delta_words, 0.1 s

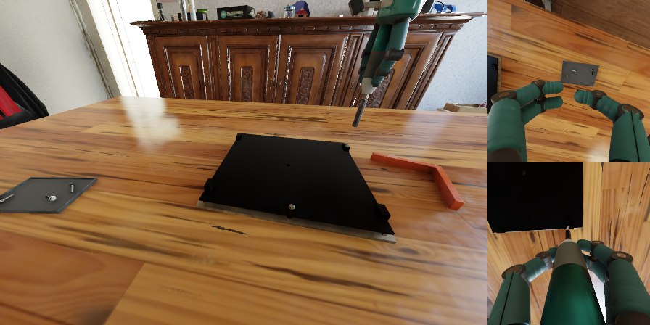R 275 47 408, 0 100 1, 23 -1 97, 24, tips 0 -22 145, 12 19 146, -12 18 146. L -349 5 208, 0 100 0, -100 0 -7, 14, tips 0 16 129, 12 -15 131, -12 -15 130. Base. Camera 1002, 0 54 84, 100 0 0

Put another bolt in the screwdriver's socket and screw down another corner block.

R up 1 close 15t500523490i500481492m500483493 L right 0 close 1t500500500i500501500m500500500 B502500504
